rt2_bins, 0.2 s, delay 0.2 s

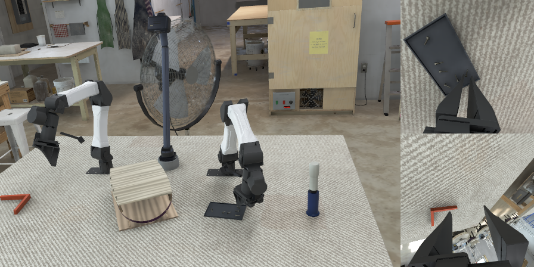R 353 -374 187, 51 -13 -85, 73 58 35, 69. L 356 379 30, -13 -13 -98, -70 71 0, 14. Camera 1658 535 852, -91 -20 -37, -18 98 -8

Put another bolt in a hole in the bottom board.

0 128 128 128 128 128 128 21 128 128 127 128 128 127 207
